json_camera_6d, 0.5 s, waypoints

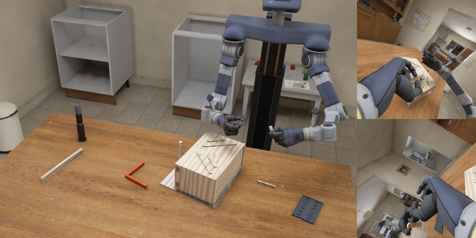R 287 16 1659, 91 -1 -41, -36 48 -80, 12, tips 17 28 106, 17 66 108, 6 43 74, -10 41 66, -21 39 59. L 413 56 1695, -70 -9 71, 70 -28 66, 4, tips 18 -33 106, 18 -59 108, 6 -45 63, -10 -43 56, -22 -42 51. Base. Camera 1230, 2 -85 -53
{"right": {"position": [0.287, 0.016, 1.659], "rotation": [-0.210, -0.875, -0.436, -0.356, 0.484, -0.800], "gripper": 0.012, "thumb": [0.017, 0.028, 0.106], "index": [0.017, 0.066, 0.108], "middle": [0.006, 0.043, 0.074], "ring": [-0.010, 0.041, 0.066], "little": [-0.021, 0.039, 0.059]}, "left": {"position": [0.413, 0.056, 1.695], "rotation": [-0.135, -0.957, -0.258, 0.699, -0.277, 0.659], "gripper": 0.004, "thumb": [0.018, -0.033, 0.106], "index": [0.018, -0.059, 0.108], "middle": [0.006, -0.045, 0.063], "ring": [-0.010, -0.043, 0.056], "little": [-0.022, -0.042, 0.051]}, "base": [0.000, 0.000, 0.000]}

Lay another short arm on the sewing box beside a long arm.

{"right": {"position": [0.326, 0.019, 1.657], "rotation": [-0.245, -0.860, -0.448, -0.292, 0.506, -0.812], "gripper": 0.012, "thumb": [0.017, 0.027, 0.106], "index": [0.017, 0.066, 0.108], "middle": [0.006, 0.043, 0.074], "ring": [-0.010, 0.041, 0.066], "little": [-0.021, 0.039, 0.059]}, "left": {"position": [0.383, 0.019, 1.651], "rotation": [0.136, -0.822, -0.553, 0.392, -0.468, 0.792], "gripper": 0.000, "thumb": [0.019, -0.041, 0.102], "index": [0.020, -0.050, 0.103], "middle": [0.006, -0.044, 0.063], "ring": [-0.010, -0.043, 0.056], "little": [-0.021, -0.042, 0.051]}, "base": [0.000, 0.000, 0.000]}
